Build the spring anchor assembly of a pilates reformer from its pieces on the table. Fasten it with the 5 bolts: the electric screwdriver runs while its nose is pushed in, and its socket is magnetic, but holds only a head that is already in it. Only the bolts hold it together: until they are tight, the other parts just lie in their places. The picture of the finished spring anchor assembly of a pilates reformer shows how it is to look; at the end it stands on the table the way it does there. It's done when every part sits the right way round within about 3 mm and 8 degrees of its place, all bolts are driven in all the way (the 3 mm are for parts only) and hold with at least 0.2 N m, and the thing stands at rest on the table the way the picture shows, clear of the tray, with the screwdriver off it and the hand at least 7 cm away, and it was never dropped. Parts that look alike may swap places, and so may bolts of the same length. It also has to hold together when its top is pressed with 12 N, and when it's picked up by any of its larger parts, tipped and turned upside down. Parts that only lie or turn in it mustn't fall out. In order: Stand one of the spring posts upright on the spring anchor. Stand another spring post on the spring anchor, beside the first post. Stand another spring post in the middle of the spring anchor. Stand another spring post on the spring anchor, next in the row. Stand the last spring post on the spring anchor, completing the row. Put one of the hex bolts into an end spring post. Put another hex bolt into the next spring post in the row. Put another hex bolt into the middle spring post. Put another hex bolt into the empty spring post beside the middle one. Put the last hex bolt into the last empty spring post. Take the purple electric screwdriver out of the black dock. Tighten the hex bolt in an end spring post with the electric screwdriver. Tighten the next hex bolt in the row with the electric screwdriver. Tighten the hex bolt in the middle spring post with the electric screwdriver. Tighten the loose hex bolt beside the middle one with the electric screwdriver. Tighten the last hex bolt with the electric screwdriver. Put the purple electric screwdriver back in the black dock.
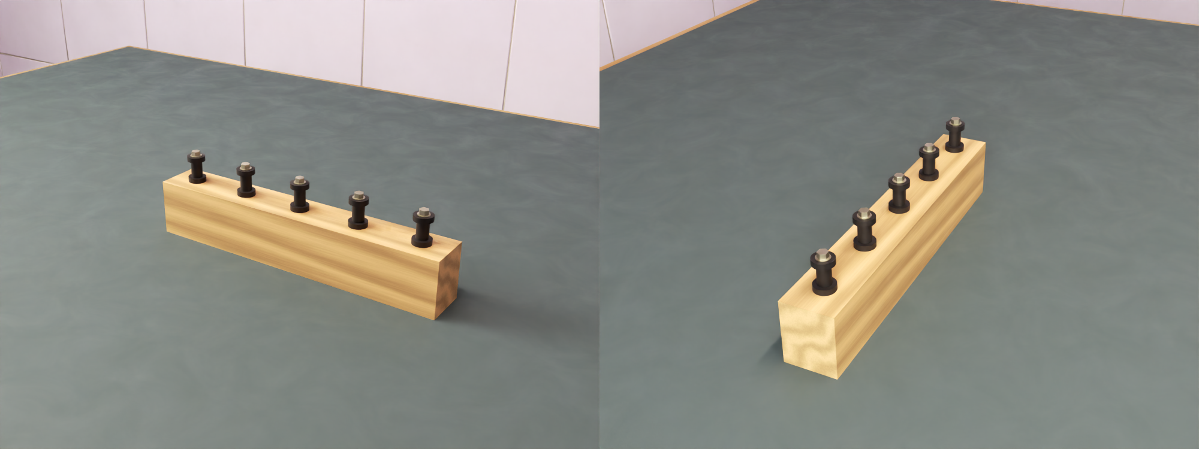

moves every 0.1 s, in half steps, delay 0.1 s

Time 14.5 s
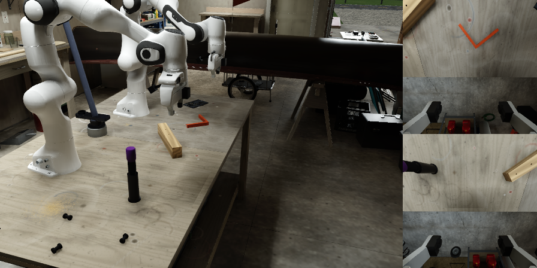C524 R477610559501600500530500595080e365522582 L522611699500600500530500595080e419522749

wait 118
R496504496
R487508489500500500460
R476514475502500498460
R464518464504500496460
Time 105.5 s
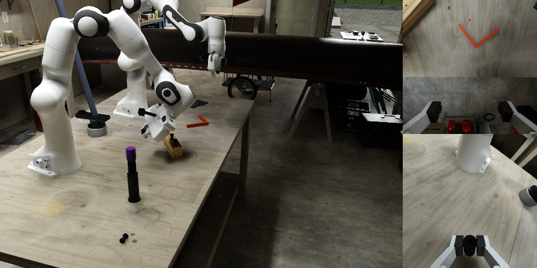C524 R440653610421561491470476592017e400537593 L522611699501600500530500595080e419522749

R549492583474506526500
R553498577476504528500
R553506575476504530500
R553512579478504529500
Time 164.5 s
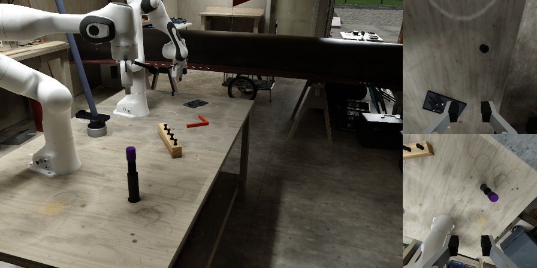C524 R436588547500600499520499402031e316544540 L466658838500600500530500595031e418523772

L447568555
L460568541
L475562524502498498500
L489546511
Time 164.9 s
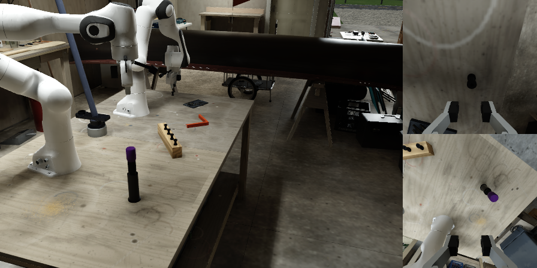C524 R436588547500600499520500402031e316544540 L455672848500600500530500595031e438531779

L496532504500500500500
L502516502
hold
hold
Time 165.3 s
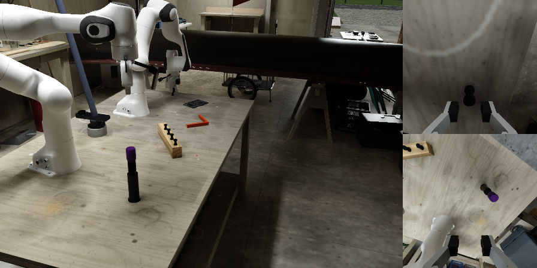C524 R436588547500600499520500402031e316544540 L454678849500600501530499595031e443535785

L500500500
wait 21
L500504500
L502508498
L502514498
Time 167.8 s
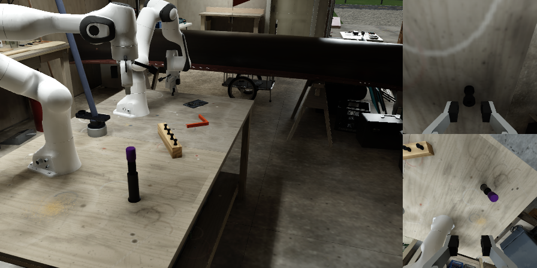C524 R436588547500600499520500402031e316544540 L455679849500600501530499595031e443536785

L500516500
L498516500
L498512500
L498510500
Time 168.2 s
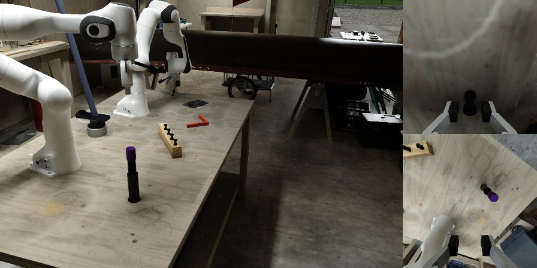C524 R436588547500600499520500402031e316544540 L454682849500600501530499595031e445538787

L498510500
L498508500
L500506500
hold
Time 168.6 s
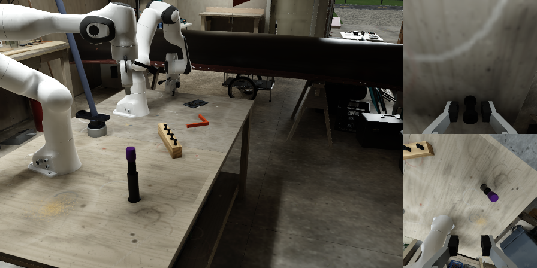C524 R436588547500600499520500402031e316544540 L454684849500600501530499595031e446539789

hold
L500500502500500500469
hold
L500500500
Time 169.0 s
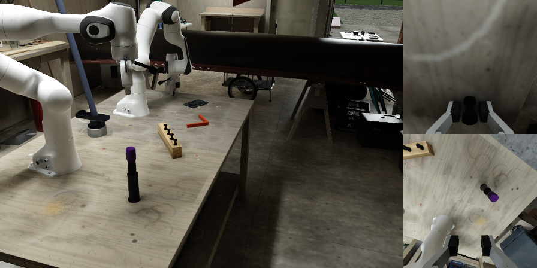C524 R436588547500600499520500402031e316544540 L454684849500600501530499595019e446539789

hold
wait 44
L500498500
L500490500
L502482500
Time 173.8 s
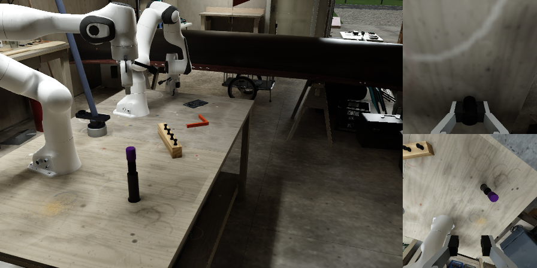C524 R436588547500600499520500402031e316544540 L454684849500600501530499595017e446539789

L513478489
L526480474
L546482459
L557486444
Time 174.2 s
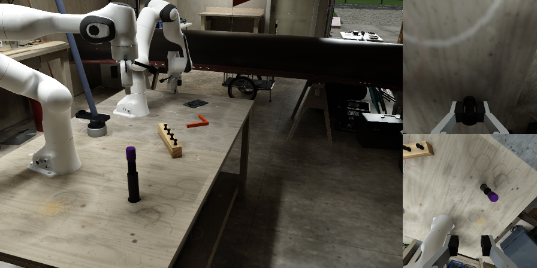C524 R436588547500600499520499402031e316544540 L458679846500600501530499595017e444536785

L568486436500500498500
L572486429498502498500
L576486425
L575490423
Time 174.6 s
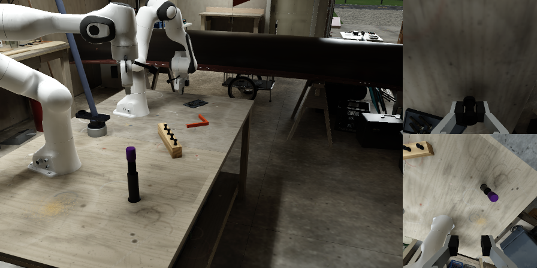C524 R436588547500600499520499402031e317544540 L473676831501600500530499595017e444533776

L575492423
L575494423
L573496421
L571496419
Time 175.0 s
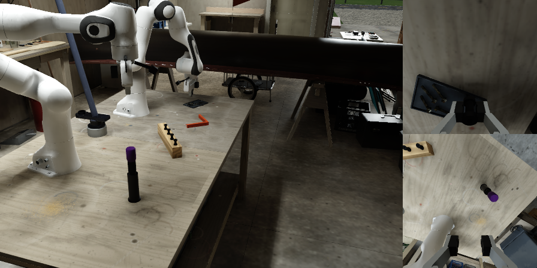C524 R436588547500600499520499402031e316544540 L490675814501600500530500595017e446532767

L569500418
L569504416
L569508414
L567508414e523516456
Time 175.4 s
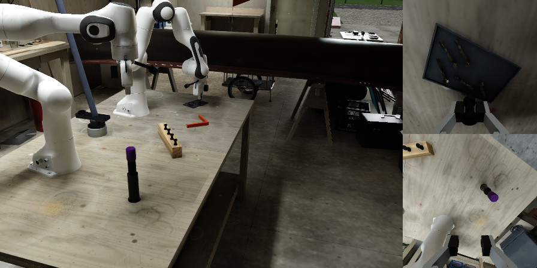C524 R436588547500600499520499402031e316544540 L505675796501600500530500595017e449533759

L565508418
L567510420
L567510420500500500500
L565508420
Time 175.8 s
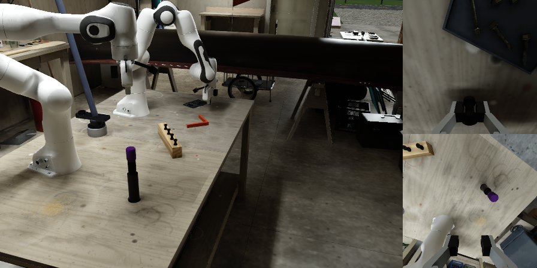C524 R436588547500600499520499402031e316544540 L520678778501600500530500595017e455537750

L562506430
L553508443500500500500
L541510455
L530514468
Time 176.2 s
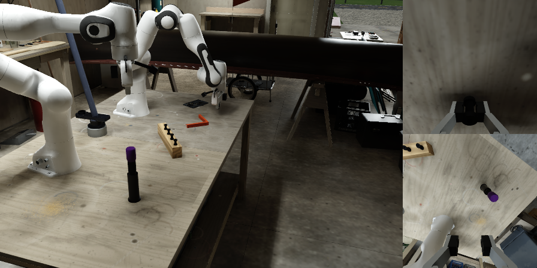C524 R436588547500600499520499402031e316544540 L532679764500600500530500596017e459542742

L517518485
L508518496
L504512502
L502506502
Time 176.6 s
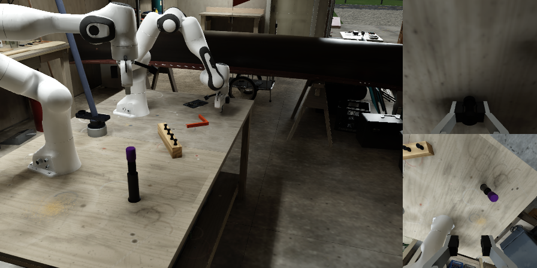C524 R436588547500600499520499402031e316544540 L536683760501600500530500595017e463545740

L500504502
L498504500
L498504500
L500504502502500500514
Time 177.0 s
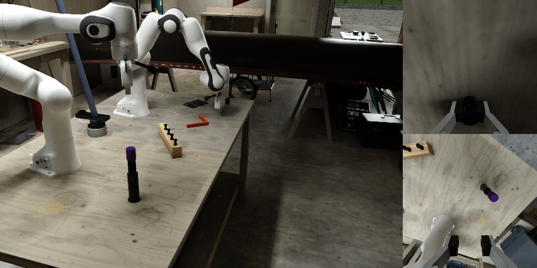C524 R436588547500600499520500402031e316544540 L536684760501600500530500595017e464546740

hold
hold
hold
hold
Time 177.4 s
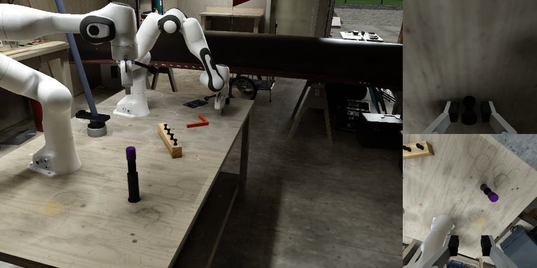C524 R436588547500600499520500402031e316544540 L536684761501600501530499595031e464546740

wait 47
L498492500
L498482500
L500476498500496498500
L502478496504492496500
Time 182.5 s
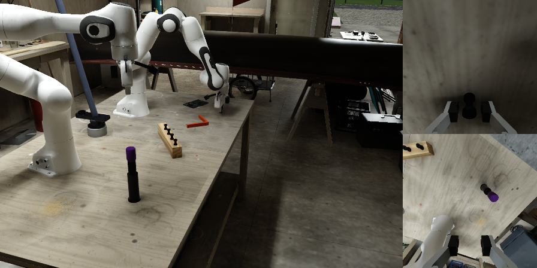C524 R436588547500600499520500402031e316544540 L535682761501600501529499596031e463545740

L502482498508486494500
L502486496507480492500
L500488498507474488500
L500488496507470484500
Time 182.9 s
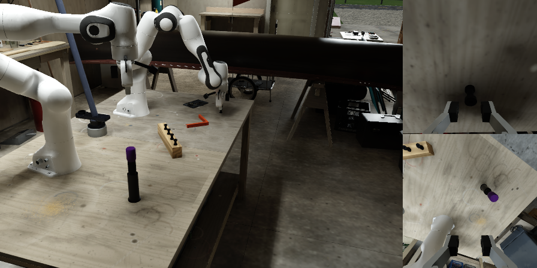C524 R436588547500600499520500402031e317544540 L536678760506600506517493598031e460543737

L502488496507468484500
L504488496507468484500
L502488496505470482500
L502490494503470482500
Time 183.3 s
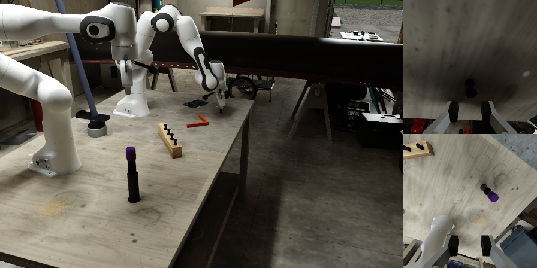C524 R436588547500600499520500402031e317544540 L536675759517598513491488599031e457542732

L502490496503470482500
L504492496503472480500
L502492498503472480500
L498494498505472480500
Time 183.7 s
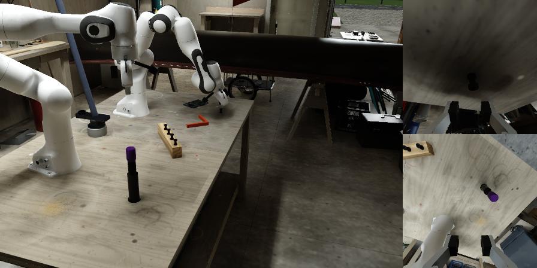C524 R436588547500600499520500402031e316544540 L537673758528594519467490594031e455543727

L498494502505472478500
L498498506505472478500
L497502510507472478500
L499504508507474480500
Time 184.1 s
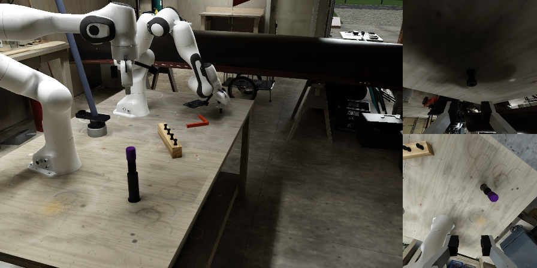C524 R436588547500600499520500402031e316544540 L536671759537588529446495584031e454546721

L499508508507478482500
L500508504507482484500
L500514500505488490500
L502520500
